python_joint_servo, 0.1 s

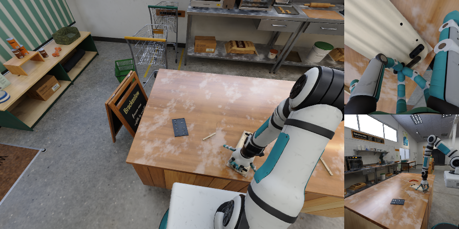R joints 21 39 132 1 8 -162, 390 -127 28, 0 0 -100, -76 65 0, 3, tips 0 -10 134, 111 -36 131, 5 7 134, -6 8 134, -113 -37 129. Torso joints 720. Base. Camera 17 197 900, 61 9 -78, 15 -99 0
arm.servo_j([0.367, 0.687, 2.309, 0.014, 0.144, -2.821])
arm.gripper.move(0.003)
arm.move_thumb(0.000, -0.010, 0.134)
arm.move_index(0.111, -0.036, 0.131)
arm.move_middle(0.005, 0.007, 0.134)
arm.move_ring(-0.006, 0.008, 0.134)
arm.move_little(-0.113, -0.037, 0.129)
torso.move(0.720)
base.move(0.000, 0.000, 0.000)

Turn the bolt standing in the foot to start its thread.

arm.servo_j([0.367, 0.689, 2.308, 0.015, 0.144, -2.822])
arm.gripper.move(0.000)
arm.move_thumb(0.000, -0.009, 0.132)
arm.move_index(0.110, -0.036, 0.131)
arm.move_middle(0.004, 0.006, 0.132)
arm.move_ring(-0.005, 0.007, 0.132)
arm.move_little(-0.111, -0.036, 0.131)
